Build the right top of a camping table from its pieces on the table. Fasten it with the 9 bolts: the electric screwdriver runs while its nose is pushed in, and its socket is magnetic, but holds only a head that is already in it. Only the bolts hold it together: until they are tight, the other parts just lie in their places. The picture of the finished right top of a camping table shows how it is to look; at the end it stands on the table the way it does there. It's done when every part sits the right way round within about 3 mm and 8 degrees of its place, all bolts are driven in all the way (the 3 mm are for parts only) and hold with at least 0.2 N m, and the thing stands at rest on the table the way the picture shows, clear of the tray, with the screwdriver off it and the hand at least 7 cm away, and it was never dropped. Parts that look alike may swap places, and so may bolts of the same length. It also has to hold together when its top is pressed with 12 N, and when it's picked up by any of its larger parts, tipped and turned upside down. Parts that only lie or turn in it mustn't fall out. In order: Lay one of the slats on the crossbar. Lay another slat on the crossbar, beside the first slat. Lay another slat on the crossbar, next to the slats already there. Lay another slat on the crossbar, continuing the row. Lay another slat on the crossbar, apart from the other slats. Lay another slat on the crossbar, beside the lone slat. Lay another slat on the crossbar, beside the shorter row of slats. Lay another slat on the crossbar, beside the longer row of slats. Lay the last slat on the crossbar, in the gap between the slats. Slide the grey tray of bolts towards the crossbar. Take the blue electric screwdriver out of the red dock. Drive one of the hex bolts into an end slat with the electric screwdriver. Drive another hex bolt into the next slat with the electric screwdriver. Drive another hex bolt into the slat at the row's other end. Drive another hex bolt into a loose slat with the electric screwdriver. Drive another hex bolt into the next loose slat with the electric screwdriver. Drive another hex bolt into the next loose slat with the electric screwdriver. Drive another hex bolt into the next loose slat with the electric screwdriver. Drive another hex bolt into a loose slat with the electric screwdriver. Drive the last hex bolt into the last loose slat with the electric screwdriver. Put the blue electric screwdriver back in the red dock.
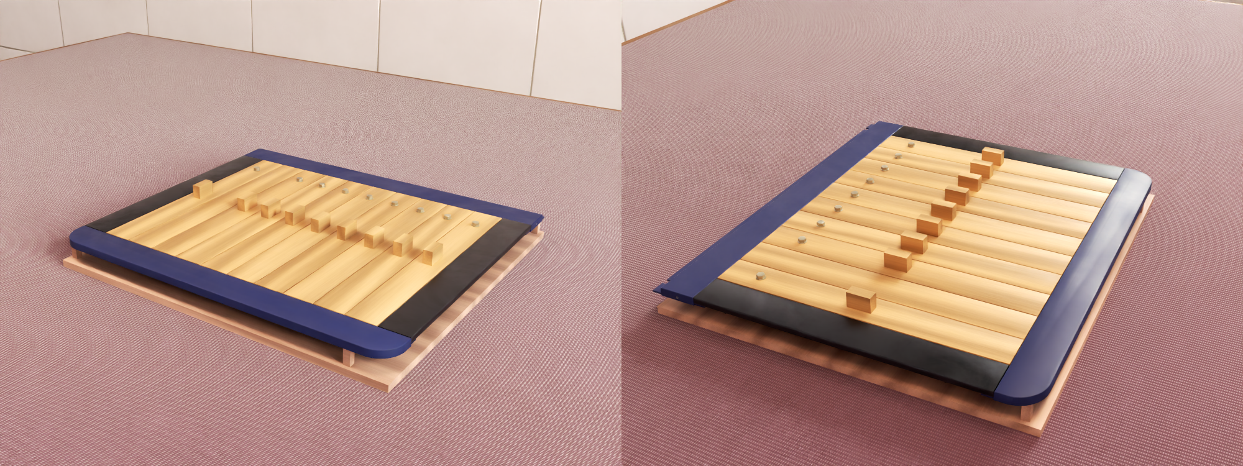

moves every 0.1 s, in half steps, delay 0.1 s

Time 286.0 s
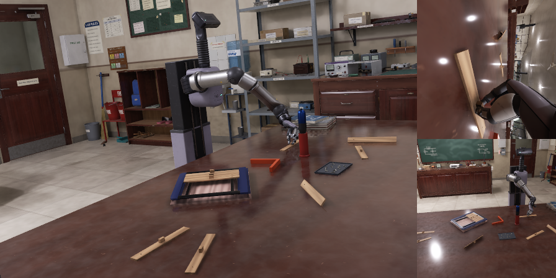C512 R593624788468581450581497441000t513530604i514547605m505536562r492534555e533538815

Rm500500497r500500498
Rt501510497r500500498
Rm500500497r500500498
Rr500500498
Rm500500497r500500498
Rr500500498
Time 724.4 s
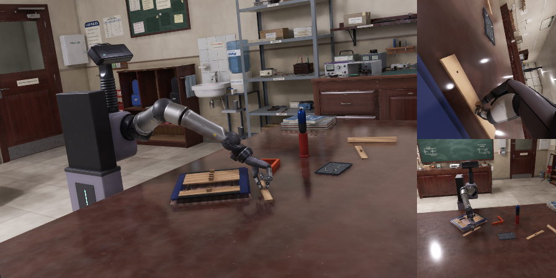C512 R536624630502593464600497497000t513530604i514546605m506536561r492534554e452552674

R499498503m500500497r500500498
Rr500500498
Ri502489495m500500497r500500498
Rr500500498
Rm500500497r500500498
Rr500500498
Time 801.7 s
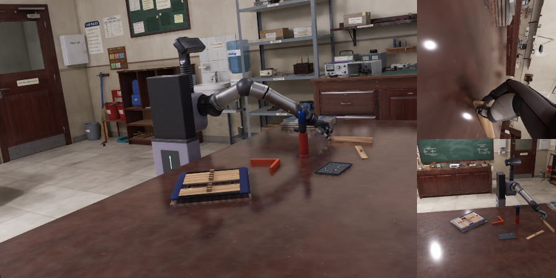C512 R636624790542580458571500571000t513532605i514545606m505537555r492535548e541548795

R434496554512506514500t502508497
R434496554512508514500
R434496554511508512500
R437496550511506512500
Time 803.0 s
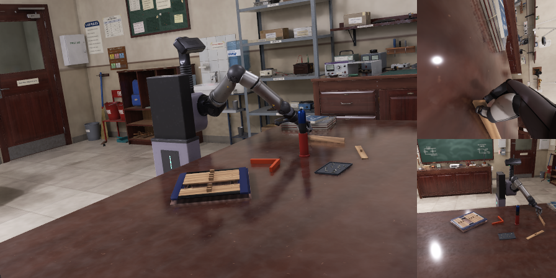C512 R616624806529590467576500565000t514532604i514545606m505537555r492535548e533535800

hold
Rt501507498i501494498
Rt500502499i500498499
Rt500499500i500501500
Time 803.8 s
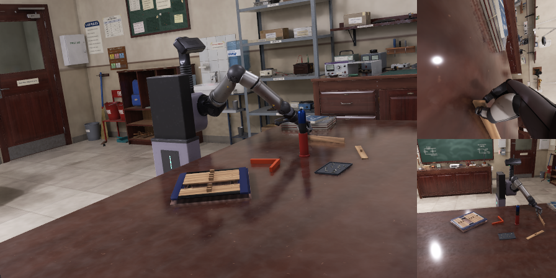C512 R616624806529590467576500565000t513530605i514547606m505537555r492535548e533535800

Rt500484500i499517500m500498503r500499504
Rt499488500m500498504r500499505
Rr500499504
Rm500501504r500499503
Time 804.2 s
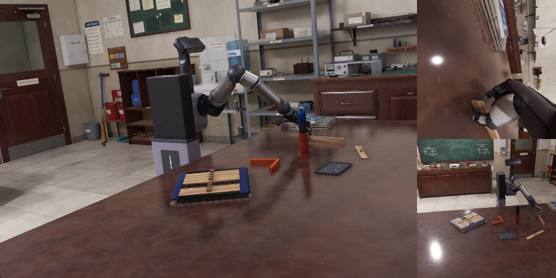C512 R616624806529590467576500565020t513516605i513562606m505535558r492534552e533535800

Rt500499500r500500502
Rm500502503
hold
hold
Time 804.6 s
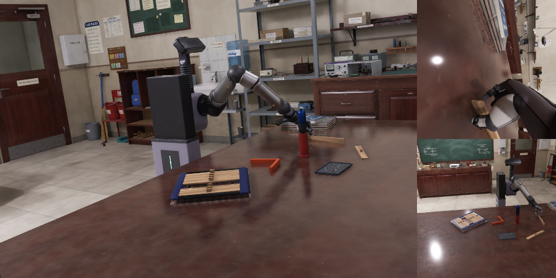C512 R616624806529590467576500565025t512514605i513565606m505536562r492534555e533535800

R499490503
R498478504
R498458504
R498442504
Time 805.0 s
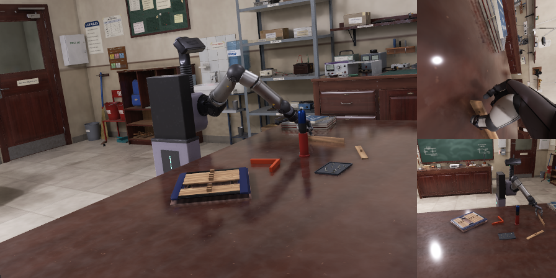C512 R616622806529590467576500565025t512514605i513565606m505537562r492534555e533534800

R499442503
R499452503
R499470503
hold
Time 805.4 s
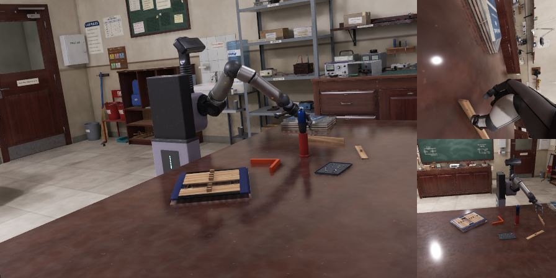C512 R616613807529590467576500565025t512514605i513565606m505537562r492534555e530529803

hold
hold
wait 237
R501494502t500502499i500497499
R506482499t500507499i500493499m500500499r500500499
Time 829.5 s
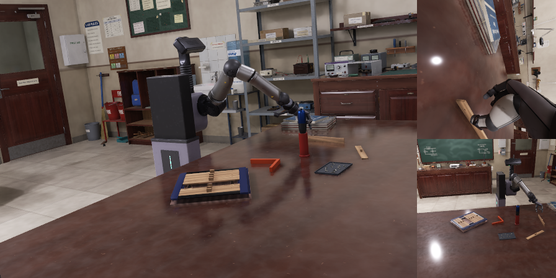C512 R616612807529590467576500565025t512514605i513565606m505537562r492534555e529528804

R520474495501500502500t501514497i501486497m500500497r500500498
R556480484506498503500t502526492i503475492r500500497
R587492475510498506500t502526491i503475491m500500497
R608506470513498506500t503528487i504474487m500500497r500500498
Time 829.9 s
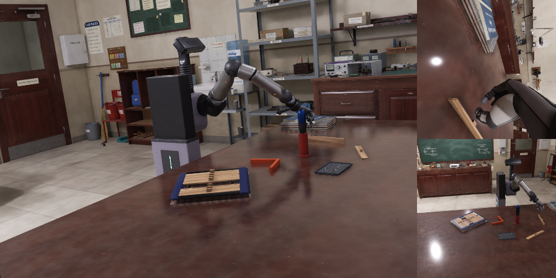C512 R621609805528591469575500566000t514533600i515545601m505537560r492534553e531528805

R601518472512498505500t503523488i504480488r500500498
R568528482t504524487i505478487m500500497r500500498
R533534490t505524486i505477486r500500498
R510526497t506524486i505477485m500500498r500500498
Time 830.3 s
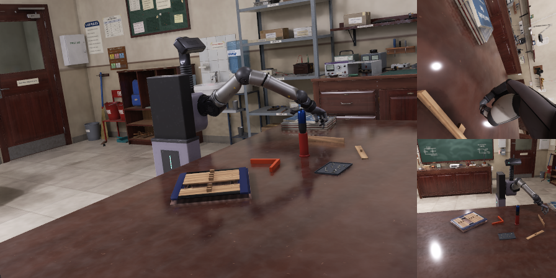C512 R635613801525593475575498566000t510538600i515542601m505537556r492534551e543538804

Rt508524486i505477485m500500498r500500498
Rt507515492i502489494m500500498r500501498
Rt507510496i501495499m500500498
Rt506507498i500498500m500501498
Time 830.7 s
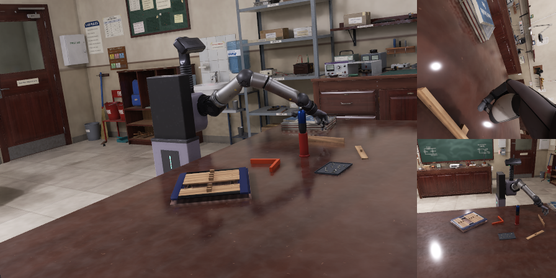C512 R636615800526593475575497567000t509547596i517530596m505537554r492535548e545541803

Rt504483508i496519509m500499508r500499507
hold
Rr500499507
Rm500500502
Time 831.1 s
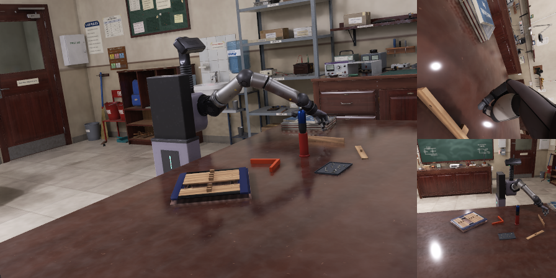C512 R636615800526593475575497567000t507543600i516535600m505536561r492534554e545541803

Rm500500501r500500501
Rt505492503
Rt502497501
Ri500501500
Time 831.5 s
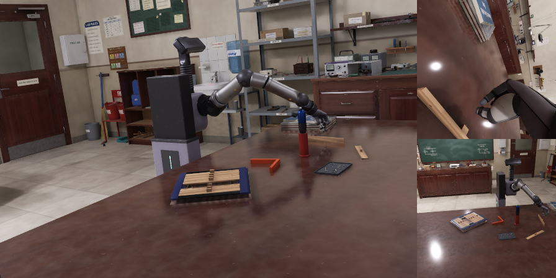C512 R636615800526593475575497566000t512530605i513549605m505536563r492534556e545541803

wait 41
R499504503
R499518503500498500500
R498530501
R495538499
R492534493
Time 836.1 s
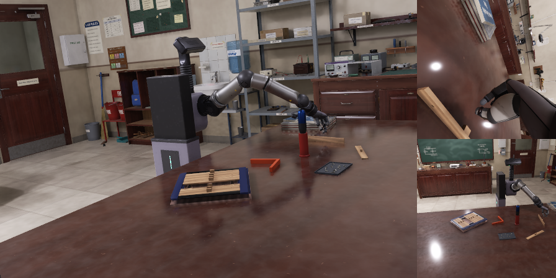C512 R636618801526593475574497567000t512530605i513549605m505536563r492534556e545543802

R487522489
R482510485
R482500485
R481494483
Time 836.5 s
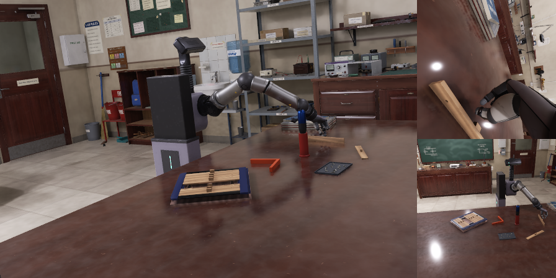C512 R634622799526593475574497567000t512530605i513549605m505536563r492534556e545545800

R481494483e491494496
R480494481
R480496481
R478494482
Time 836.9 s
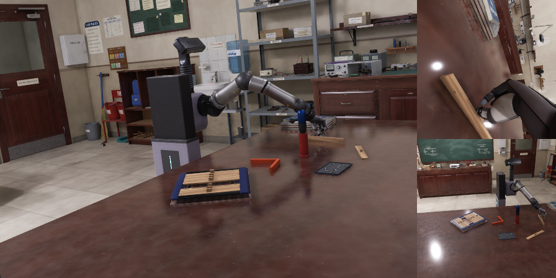C512 R631622796526593475574497567000t512530605i513549605m505536563r492534556e542544799

R478490482
R484482479t500498500i499503500
R490472475
R500466468t500496500i499505500
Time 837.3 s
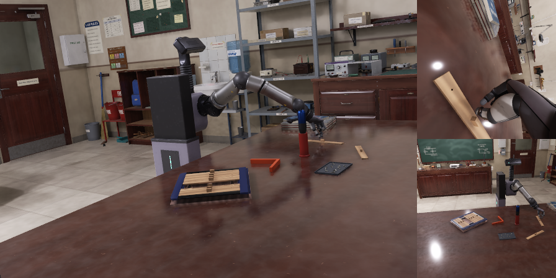C512 R628620793526593475574497567001t512529605i513549605m505536563r492534556e539543797

R504466463
R505472465
hold
hold
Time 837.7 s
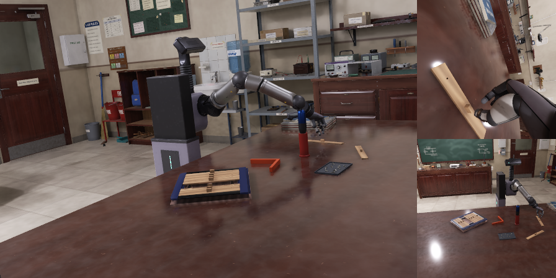C512 R629616787526593475574497567007t512526605i513553605m505536563r492534556e538543797

hold
hold
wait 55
R501504502
R502518503
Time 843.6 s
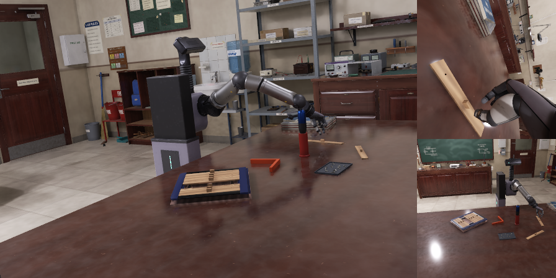C512 R629615785526593475574497567007t512525605i513554605m505536563r492534556e538543797

R503530505
R503538505
R503538505
R501534502
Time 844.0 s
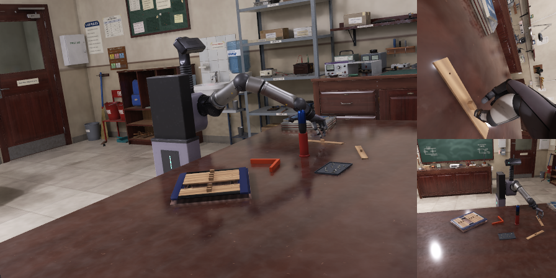C512 R629620786526593475574497567007t512525605i513554605m505536563r492534556e539545796

R499526503
hold
hold
hold
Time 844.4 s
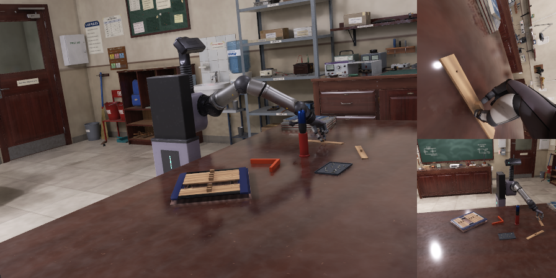C512 R629624786526593475574497567007t512525605i513554605m505536563r492534556e540548795

hold
R499498503501500502500t501507500i501496500
hold
Ri500496500
Rt500506499i500496500
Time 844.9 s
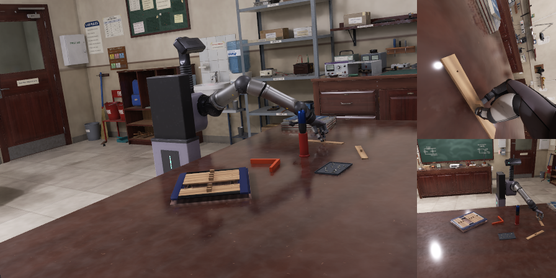C512 R629624786525594475574498567000t513530605i514551605m505536563r492534556e541548795

Ri500496500
Ri500497499
Rt501507497i501493497m500500498r500500498
Rt501512495i502489495m500500497
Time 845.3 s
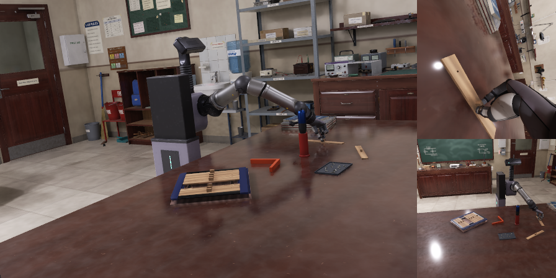C512 R629624786525594475574498567000t513532605i513549606m505536562r492534556e541548795

Rr500500497
Rm500500497
Rm500500497r500500498
Rr500500498
Rm500500497r500500498
Rr500500498
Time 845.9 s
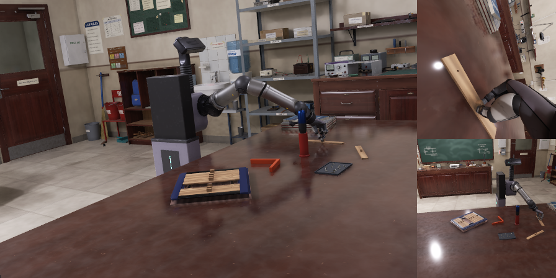C512 R629624786525594475574498567000t513533604i513548605m505537557r492534551e541548795

Rm500500497r500500498
Rr500500498
Rm500500498r500501498
Rm500501498
Rt502511496
Rr500501499
hold
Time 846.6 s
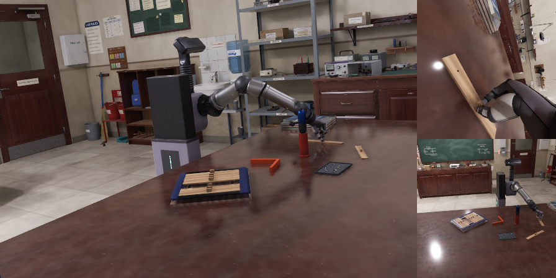C512 R629624786525594475574498567000t513533604i513548605m505538553r492535548e541548795

hold
Rr499501499
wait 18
Rt501511496
hold
hold
hold
hold
hold
R498492501
R498480501
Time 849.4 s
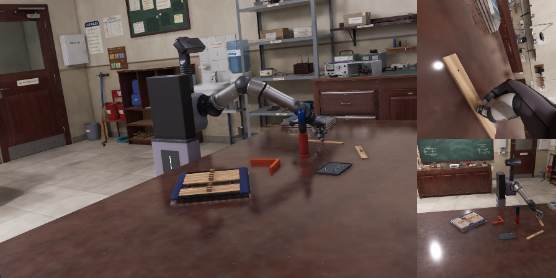C512 R629624786525594475574498567000t513533604i513548605m505538553r491536546e541548795

R498458501
R498432504
R484410509
R468396516
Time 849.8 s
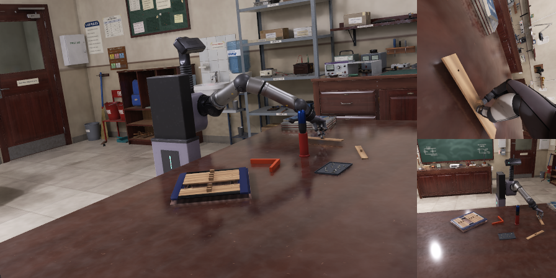C512 R629619786525594476574498567000t513533604i513548605m505538553r491536546e540545796

R449390525e444418528
R439388530
R441404529
R453428527
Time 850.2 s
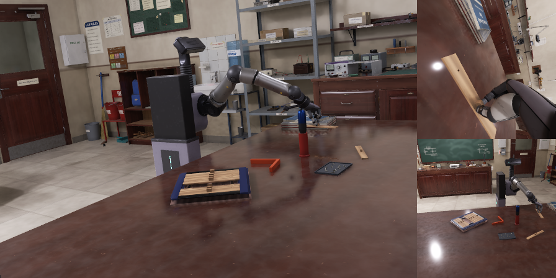C512 R623602789525593475574498567000t513533604i513548605m505538553r491536546e531533800

R464452521501498502500e445494481
R472462516e440534444
R476464511e438562425
R479462508e446566430
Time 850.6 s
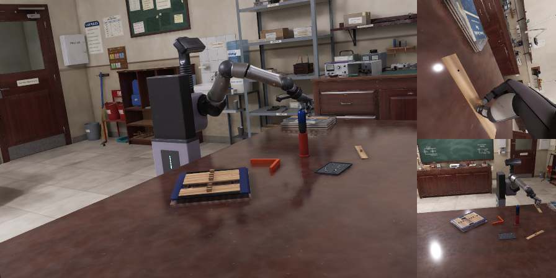C512 R616592793525594476573498568000t513533604i513548605m505538553r491536546e522529799

R476458511497502499500e453568439
R465438520e452580440
R450412526e454588444
R438392529e460586454
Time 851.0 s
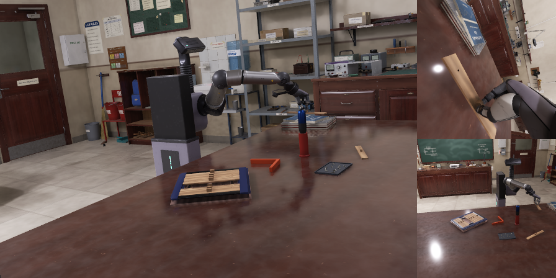C512 R612586795525594476573498568000t513533604i513548605m505538553r491536546e513540788

R429386529e469568467
R428388532e479546480
R431394533e491530489
R442414531e502524492
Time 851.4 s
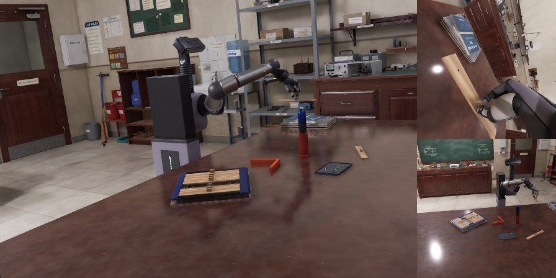C512 R602568799526594476574497567000t513533604i513548605m505538553r491536546e507551782

R457436525e510520494
R475462517
hold
R497494506500500500500
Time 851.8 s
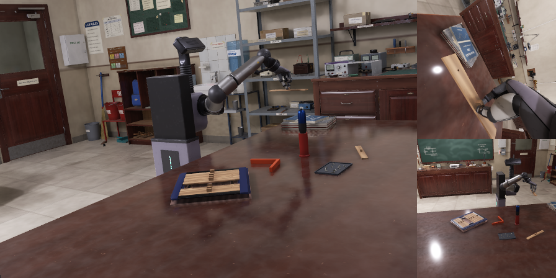C512 R594557803525594475574498567000t513533604i513548605m505538553r491536546e507555781

hold
hold
R499498503
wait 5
Rt501510497
hold
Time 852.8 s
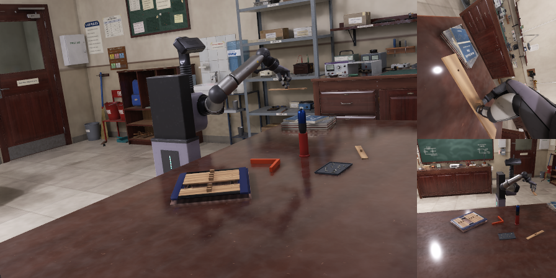C512 R593556803525594475574497567000t513533604i513548605m505538553r491536546e507555781

hold
hold
Rt501511496
hold
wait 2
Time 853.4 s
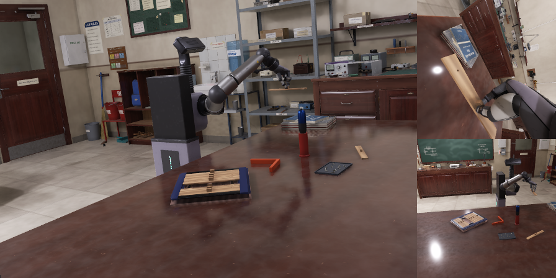C512 R593556803525594475574497567000t513533604i513548605m505538553r491536546e507555781

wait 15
B499500500
B494500500
B483500500
B470499500
B458499500
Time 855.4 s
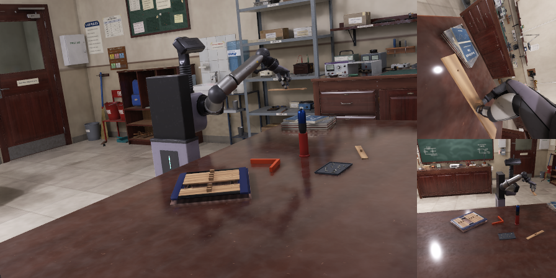C512 R592556802525594475574498567000t513533604i513548605m505538553r491536546e506555778

B449499499
B442499499
B438499500
B436499500
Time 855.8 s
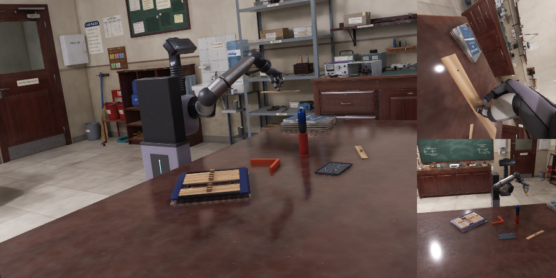C512 R579556784525594475574498567000t513533604i513548605m505538553r491536546e493555761

B436499499
B439499499
B445499500
B454499500
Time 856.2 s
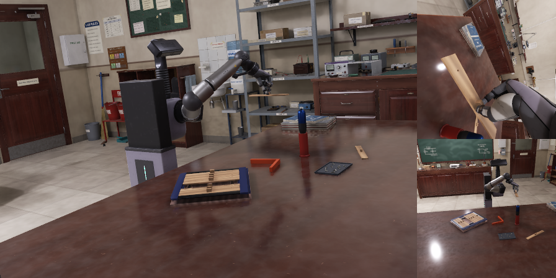C512 R562556761525594476574497567000t513533604i513548605m505538553r491536546e476555740

R502500508 B463500500
B474500499
B487500500
hold
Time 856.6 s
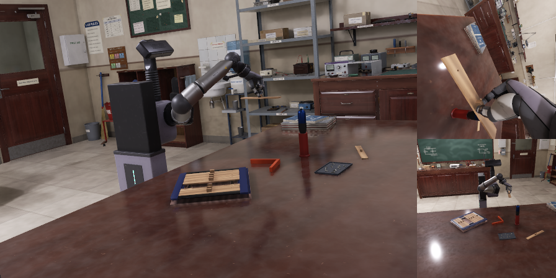C512 R551556747526594476574497567000t513533604i513548605m505538553r491536546e466555725

hold
hold
hold
hold
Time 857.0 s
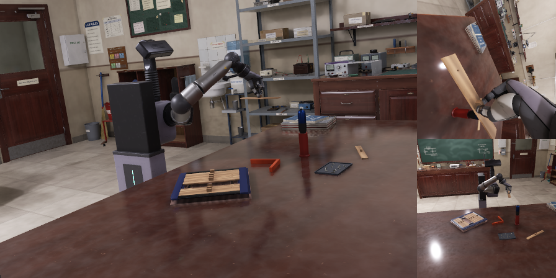C512 R552556748525594475574498567000t513533604i513548605m505538553r491536546e466555726

hold
hold
hold
hold
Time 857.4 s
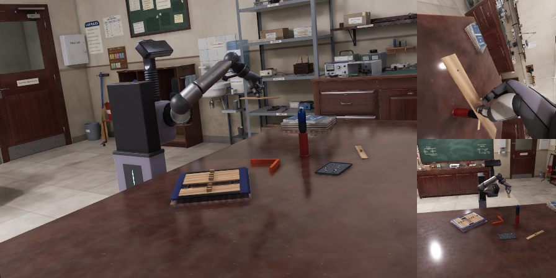C512 R551556748525594475574497567000t513533604i513548605m505538553r491536546e465555726

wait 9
Rt502511496
hold
hold
hold
hold
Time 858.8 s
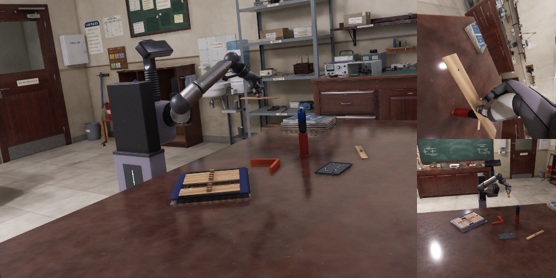C512 R551556748525594475574497567000t513533604i513548605m505538553r491536546e465555726

hold
hold
hold
hold
hold
hold
hold
hold
hold
hold
Rt501510496
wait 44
Ri502489496
hold
Rt500510496
hold
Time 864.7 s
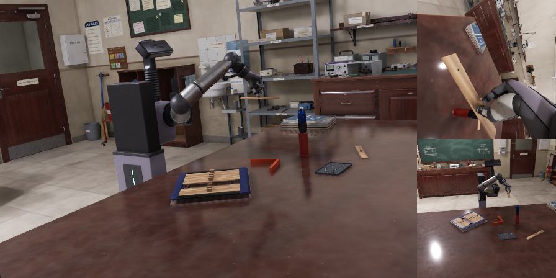C512 R551556748525594475574497567000t513533604i514548605m505538553r491536546e465555726

hold
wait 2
Rt501511497
hold
hold
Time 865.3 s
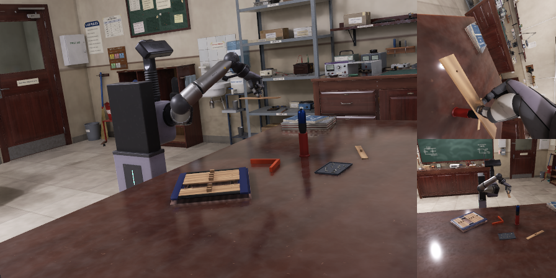C512 R551556748525594475574497567000t512533604i514548605m505538553r491536546e465555726

hold
Rt502510496
hold
hold
hold
